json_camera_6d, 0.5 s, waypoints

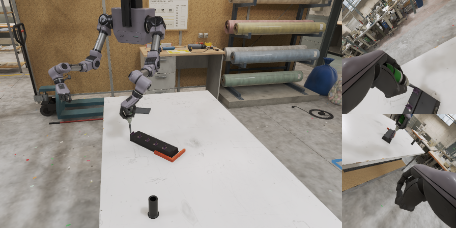R -718 -79 1657, -2 89 45, 63 36 -69, 0, tips 15 41 108, 21 50 109, 5 44 70, -11 40 62, -27 38 56. L -254 13 1421, 0 89 46, 93 -17 33, 29, tips 15 -20 124, 22 -64 125, 5 -63 124, -12 -43 56, -28 -40 51. Base. Camera 831, 2 -89 -45
{"right": {"position": [-0.718, -0.079, 1.657], "rotation": [0.774, -0.269, 0.573, 0.632, 0.358, -0.687], "gripper": 0.000, "thumb": [0.015, 0.041, 0.108], "index": [0.021, 0.050, 0.109], "middle": [0.005, 0.044, 0.070], "ring": [-0.011, 0.040, 0.062], "little": [-0.027, 0.038, 0.056]}, "left": {"position": [-0.254, 0.013, 1.421], "rotation": [-0.369, -0.427, 0.825, 0.929, -0.174, 0.326], "gripper": 0.029, "thumb": [0.015, -0.020, 0.124], "index": [0.022, -0.064, 0.125], "middle": [0.005, -0.063, 0.124], "ring": [-0.012, -0.043, 0.056], "little": [-0.028, -0.040, 0.051]}, "base": [0.000, 0.000, 0.000]}

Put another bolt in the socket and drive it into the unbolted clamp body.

{"right": {"position": [-0.718, -0.079, 1.657], "rotation": [0.775, -0.269, 0.573, 0.632, 0.358, -0.687], "gripper": 0.000, "thumb": [0.016, 0.043, 0.107], "index": [0.021, 0.049, 0.108], "middle": [0.005, 0.044, 0.070], "ring": [-0.012, 0.040, 0.062], "little": [-0.027, 0.038, 0.056]}, "left": {"position": [-0.255, 0.013, 1.421], "rotation": [-0.370, -0.427, 0.825, 0.929, -0.175, 0.326], "gripper": 0.014, "thumb": [0.018, -0.050, 0.115], "index": [0.021, -0.047, 0.119], "middle": [0.004, -0.049, 0.117], "ring": [-0.012, -0.043, 0.056], "little": [-0.027, -0.040, 0.051]}, "base": [0.000, 0.000, 0.000]}
